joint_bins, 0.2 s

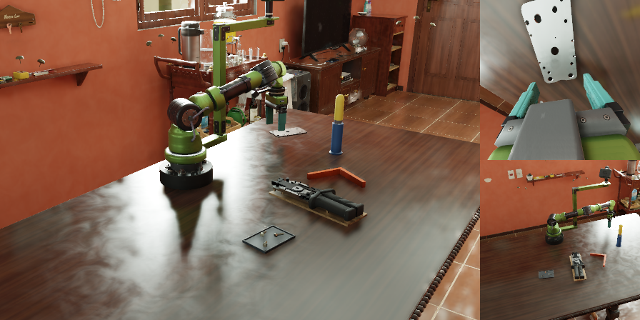R joints -64 70 64 61 -88 94 29, -12 560 43, 1 0 -100, 87 -50 0, 90. Camera 1021 -1156 658, -54 76 -36, 82 58 1

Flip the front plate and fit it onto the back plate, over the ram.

128 131 127 129 128 123 131 244
